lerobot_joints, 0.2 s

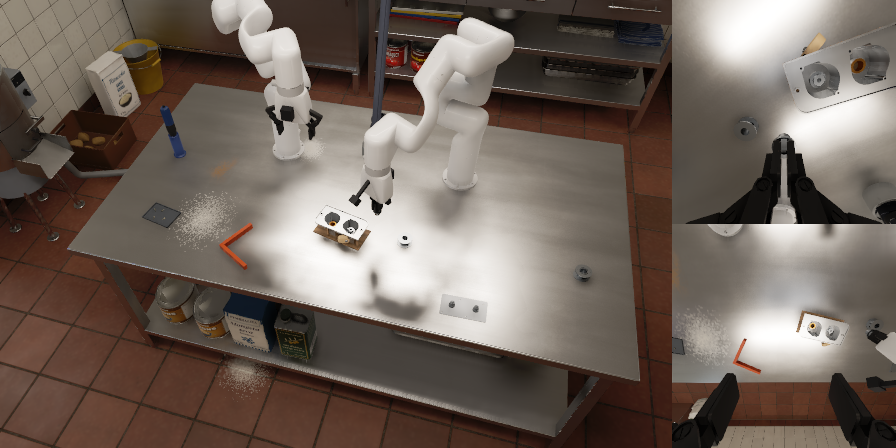R joints 61 -28 -23 119 -11 88 -139, 358 -159 1124, 0 0 -100, 0 100 0, 89. L joints 16 -7 18 136 2 51 1, 396 101 918, 0 1 -100, -53 -85 -1, 6. Camera 1519 353 2156, -62 -22 -76, -28 96 -4
{"right_j1.pos": 61.1, "right_j2.pos": -28.4, "right_j3.pos": -23.0, "right_j4.pos": 118.8, "right_j5.pos": -10.7, "right_j6.pos": 87.7, "right_j7.pos": -138.9, "right_grip.pos": 100, "left_j1.pos": 16.1, "left_j2.pos": -6.8, "left_j3.pos": 18.0, "left_j4.pos": 136.2, "left_j5.pos": 2.3, "left_j6.pos": 50.7, "left_j7.pos": 0.8, "left_grip.pos": 6}

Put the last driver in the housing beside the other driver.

{"right_j1.pos": 61.1, "right_j2.pos": -28.4, "right_j3.pos": -23.0, "right_j4.pos": 118.8, "right_j5.pos": -10.7, "right_j6.pos": 87.7, "right_j7.pos": -138.9, "right_grip.pos": 100, "left_j1.pos": 18.2, "left_j2.pos": -0.2, "left_j3.pos": 21.6, "left_j4.pos": 130.1, "left_j5.pos": -0.2, "left_j6.pos": 49.9, "left_j7.pos": 14.5, "left_grip.pos": 0}
